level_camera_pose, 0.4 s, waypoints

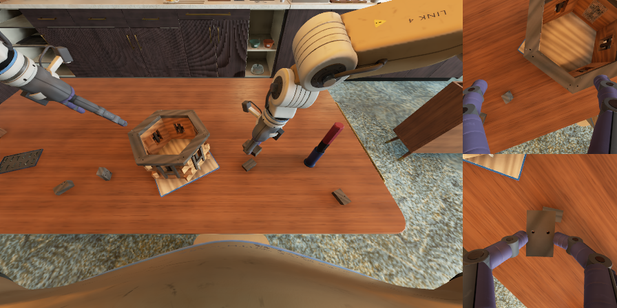R 72 395 302, -18 97 17, 68 0 73, 27, tips 0 -22 145, 0 22 146. L -360 287 326, 12 94 32, 94 0 -34, 126, tips 0 75 146, 0 -74 147. Base. Head 0 55. Camera 585, 0 82 57, 100 0 0
R518599326482597517568500573027t500500500i500500500 L410572332512594532594500466126t500500500i500500500 B500500500 E500500

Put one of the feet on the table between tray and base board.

R512591332482597518571500571012t500525489i500463481
